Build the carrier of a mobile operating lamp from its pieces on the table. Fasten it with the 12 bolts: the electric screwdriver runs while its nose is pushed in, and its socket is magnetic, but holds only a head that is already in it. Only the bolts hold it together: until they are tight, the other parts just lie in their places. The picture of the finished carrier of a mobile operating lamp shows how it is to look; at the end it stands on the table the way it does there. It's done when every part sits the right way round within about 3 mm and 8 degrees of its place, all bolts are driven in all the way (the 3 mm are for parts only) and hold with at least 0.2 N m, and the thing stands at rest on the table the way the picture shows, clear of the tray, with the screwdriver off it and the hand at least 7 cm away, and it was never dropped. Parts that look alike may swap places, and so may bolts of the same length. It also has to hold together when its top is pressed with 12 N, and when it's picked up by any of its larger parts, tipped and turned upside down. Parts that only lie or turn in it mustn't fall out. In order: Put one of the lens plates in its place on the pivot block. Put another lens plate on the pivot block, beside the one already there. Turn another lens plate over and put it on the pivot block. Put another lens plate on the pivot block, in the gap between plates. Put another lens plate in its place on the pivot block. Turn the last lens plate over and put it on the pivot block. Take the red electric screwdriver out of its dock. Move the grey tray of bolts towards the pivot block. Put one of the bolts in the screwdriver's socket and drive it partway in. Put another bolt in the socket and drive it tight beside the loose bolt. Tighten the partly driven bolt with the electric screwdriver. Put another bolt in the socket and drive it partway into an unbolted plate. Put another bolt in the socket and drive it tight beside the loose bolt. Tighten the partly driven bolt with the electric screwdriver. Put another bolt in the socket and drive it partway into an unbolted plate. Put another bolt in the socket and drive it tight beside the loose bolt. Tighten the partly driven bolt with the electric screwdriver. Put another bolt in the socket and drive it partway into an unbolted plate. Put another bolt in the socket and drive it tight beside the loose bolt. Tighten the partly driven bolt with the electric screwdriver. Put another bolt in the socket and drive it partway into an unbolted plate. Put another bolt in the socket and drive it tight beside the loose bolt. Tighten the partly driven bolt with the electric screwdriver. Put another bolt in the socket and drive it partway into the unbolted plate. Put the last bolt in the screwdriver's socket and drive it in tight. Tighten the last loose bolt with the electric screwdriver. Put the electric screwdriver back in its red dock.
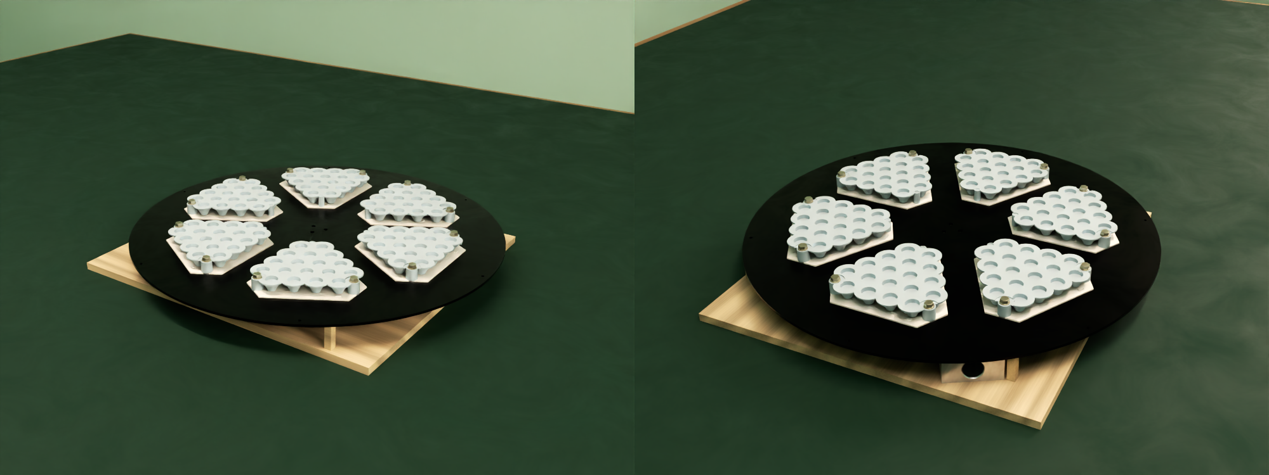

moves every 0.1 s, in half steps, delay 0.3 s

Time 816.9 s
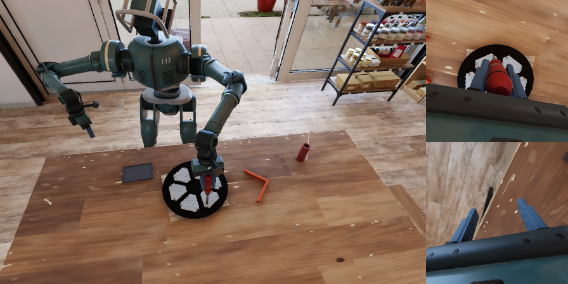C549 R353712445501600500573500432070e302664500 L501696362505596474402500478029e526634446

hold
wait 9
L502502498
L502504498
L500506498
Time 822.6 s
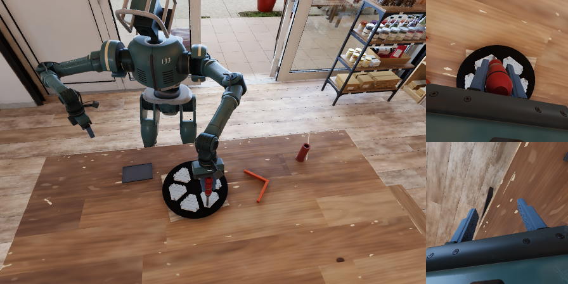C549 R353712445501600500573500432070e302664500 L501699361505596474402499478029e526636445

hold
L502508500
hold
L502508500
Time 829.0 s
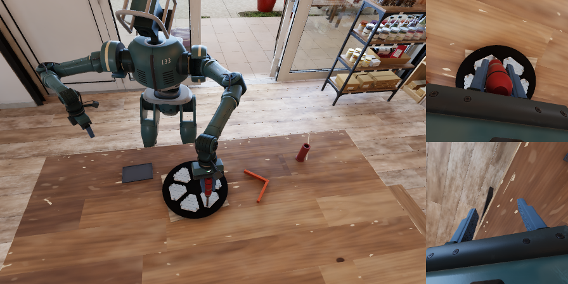C549 R353712445501600500573500432070e302664500 L501701362506596473402500478029e525636446

L502500500500490500500
L502496500
L500494498
L500490498
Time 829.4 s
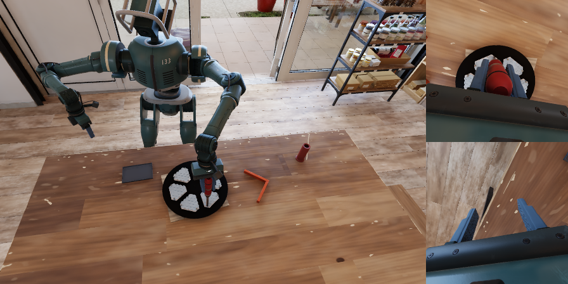C549 R353712445501600500573500432070e302664500 L501700361506596474403500477029e525636445

L500488498
hold
L498496500
hold
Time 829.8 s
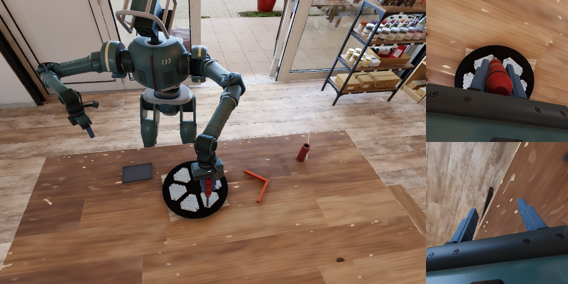C549 R353712445501600500573500432070e302664500 L501700361507597475404500474029e524636445

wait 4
L500496502
L503492505
L511488512
L518488519500502500500
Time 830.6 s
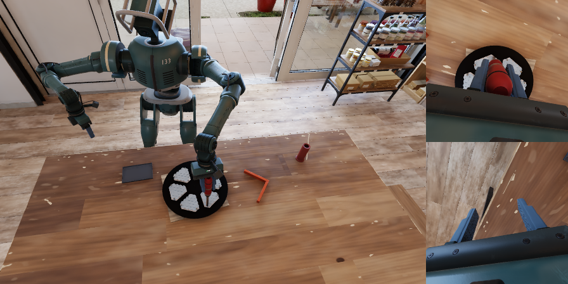C549 R353712445501600500573500432070e302664500 L501699361507596474404500474029e524635445

L524492528
L528494535500504500500
L532496536500504500500
L534500536500504500500
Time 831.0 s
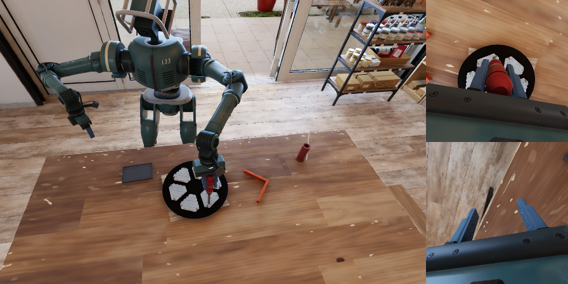C549 R353712445501600500573500432070e302664500 L503697363507596474403500474029e527634447

L529502531
L519502525500502500500
L509502514
L503502505
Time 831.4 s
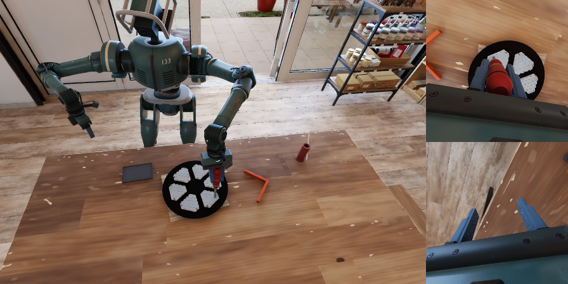C549 R353712445501600500573500432070e302664500 L509697370506596474403500477029e537632454

hold
hold
hold
hold
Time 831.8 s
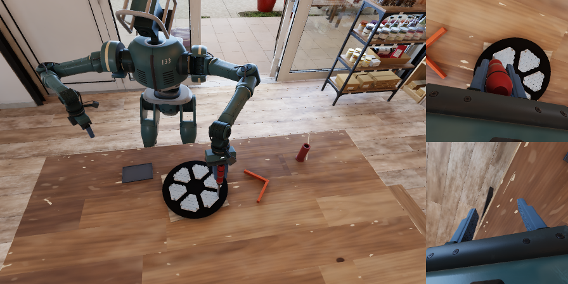C549 R353712445501600500573500432070e302664500 L513698374506596473402500478029e541632457

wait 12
L498502502
hold
L498504502
L498504500
hold
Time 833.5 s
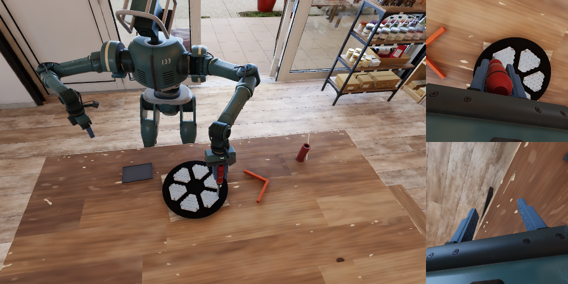C549 R353712445501600500573500432070e302664500 L513698374506596474402500478029e540633457

L500500500
L498500500
L498502502
hold
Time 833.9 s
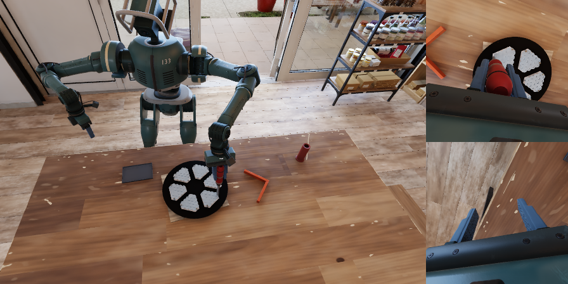C549 R353712445501600500573500432070e302664500 L513699374506596473402500478029e541633457

L500498500
L500498500502500502500
hold
hold
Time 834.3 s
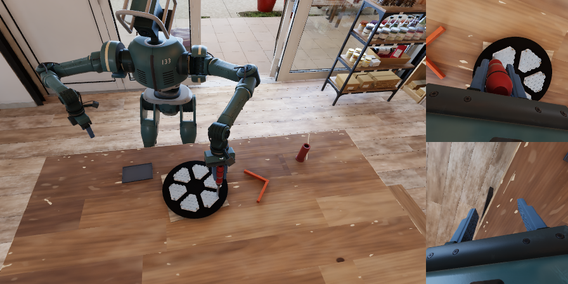C549 R353712445501600500573500432070e302664500 L513700375506596473402500478029e541633457

hold
hold
hold
hold
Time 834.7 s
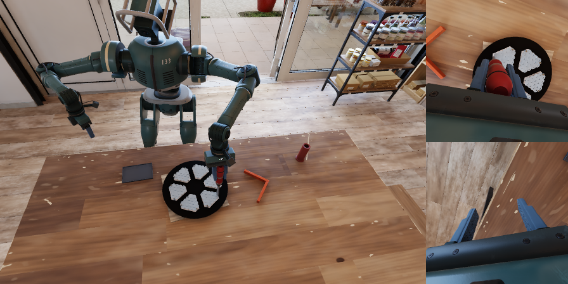C549 R353712445501600500573500432070e302664500 L513700374506596474402500478029e540633456

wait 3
L500500500
L500500498
L500500498
L500500498
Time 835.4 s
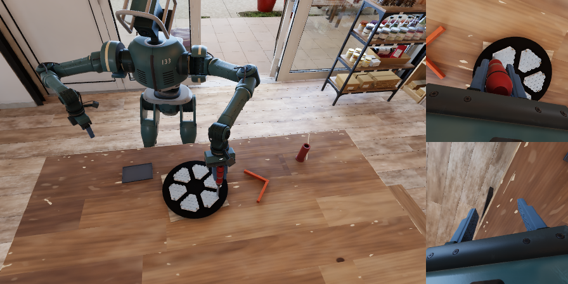C549 R353712445501600500573500432070e302664500 L513700374506596474402500478029e540633456

hold
L500500502
L498500502
L499502504
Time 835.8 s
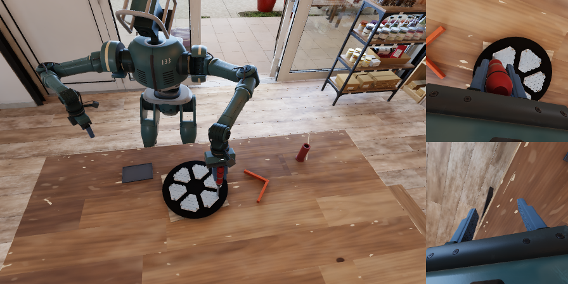C549 R353712445501600500573500432070e302664500 L513700374506597474402500478029e540633456

L501502504
L501504504
hold
L500506502
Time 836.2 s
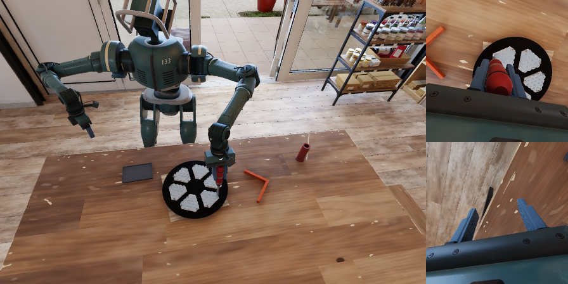C549 R353712445501600500573500432070e302664500 L513700374506596474402500478029e540633456

L502508502
L502510502
L500512502
L500512502
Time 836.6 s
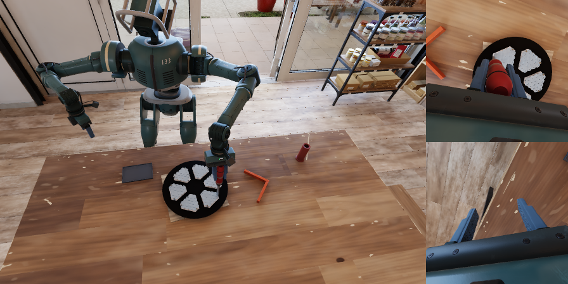C549 R353712445501600500573500432070e302664500 L513700375506596473402500478029e541633457

L500512500
hold
L502510502
hold
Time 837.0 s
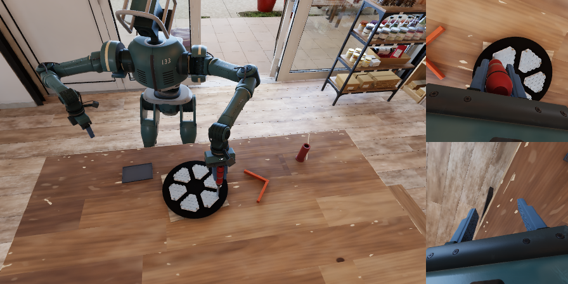C549 R353712445501600500573500432070e302664500 L513700375506596473402500478029e541634457

hold
hold
hold
hold
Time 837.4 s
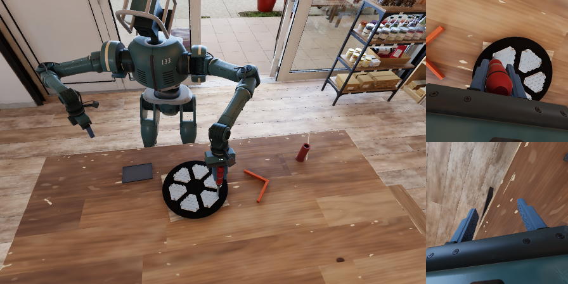C549 R353712445501600500573500432070e302664500 L513700375506596473402500478029e541634456

Le498496498
L500510500
hold
hold
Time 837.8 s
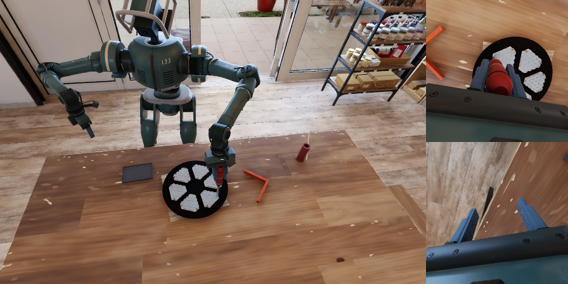C549 R353712445501600500573500432070e302664500 L513701375506596473402500478029e541634456

hold
hold
L500510502
hold
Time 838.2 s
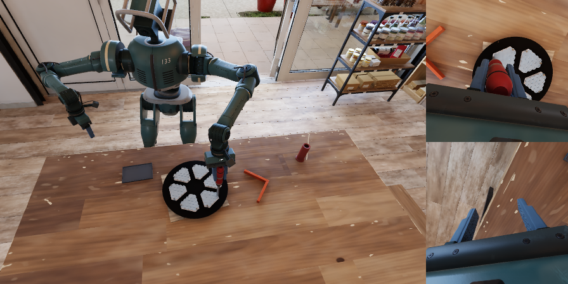C549 R353712445501600500573500432070e302664500 L513701374506596474402500478029e540633456

hold
L500510502
hold
hold
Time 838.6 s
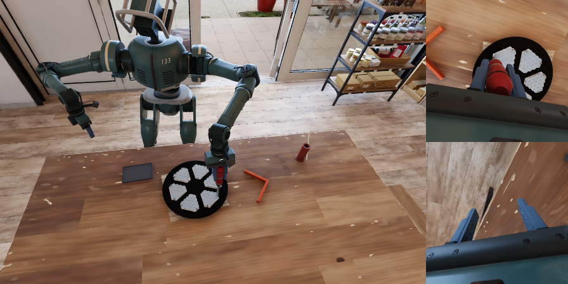C549 R353712445501600500573500432070e302664500 L513701374506596473402500478029e540633456

L500510502
hold
hold
hold
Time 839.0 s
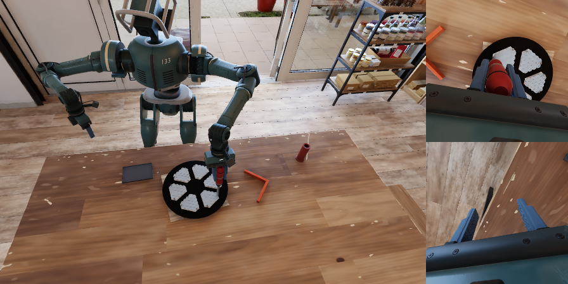C549 R353712445501600500573500432070e302664500 L513701375506596473402500478029e540633456

hold
hold
hold
L500504500
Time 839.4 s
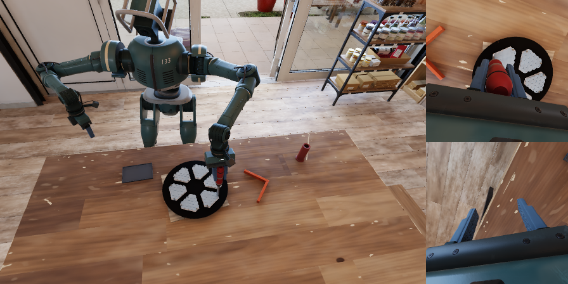C549 R353712445501600500573500432070e302664500 L513701375506596473402500478029e540633456

L500498498
L500498498502496500500
L500500500500490500500
L500496500
L502492500
L500490500
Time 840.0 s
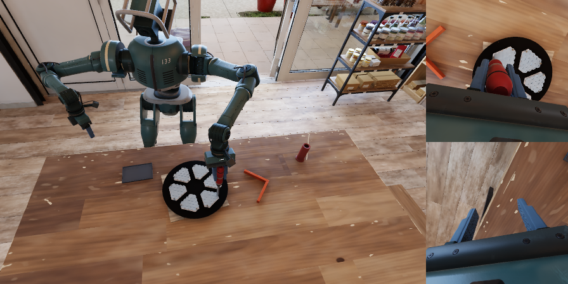C549 R353712445501600500573500432070e302664500 L513700374506596474403500477029e540633456

L500486500
hold
hold
hold
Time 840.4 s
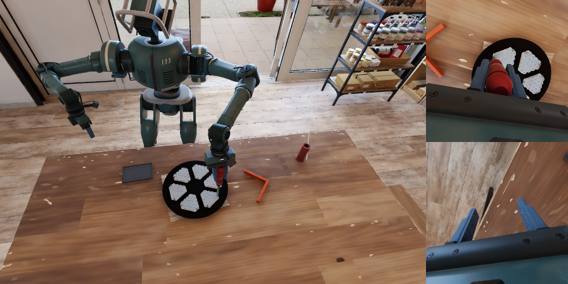C549 R353712445501600500573500432070e302664500 L513700374507596474404500474029e540633456

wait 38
L500496500
L500490500
L502482502500498500500
L508472509500496500500
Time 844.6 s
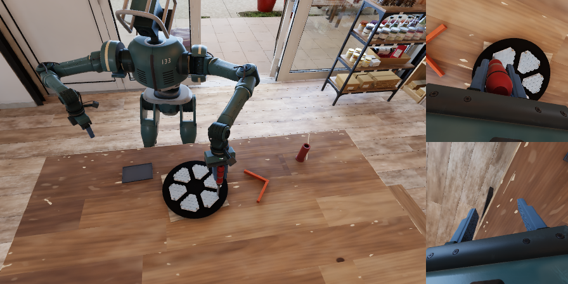C549 R353712445501600500573500432070e302664500 L513699374507596474404500474029e540632456

L520468516500492502500
L537468523502488502500
L556474531502482502500
L574478542502476502500
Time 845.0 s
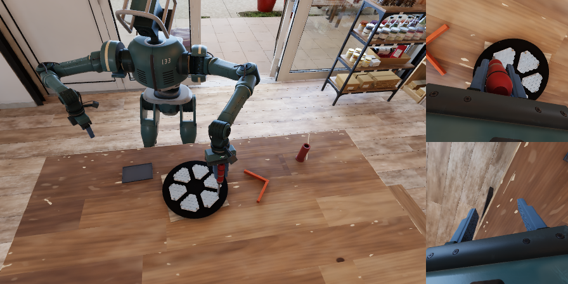C549 R353712445501600500573500432070e302664500 L514695375507596474404500472029e540631457

L586480549502472502500
L586482549502472502500
L584484548504472501500
L582486548504472501500
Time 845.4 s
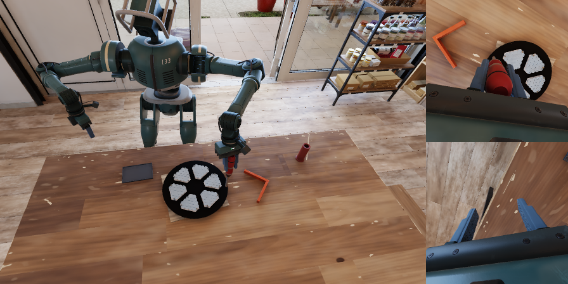C549 R353712445501600500573500432070e302664500 L526690381509597477409499460029e547630465

L584486548502472502500
L588486551502470500500
L593486552502470500500
L590486551502470500500
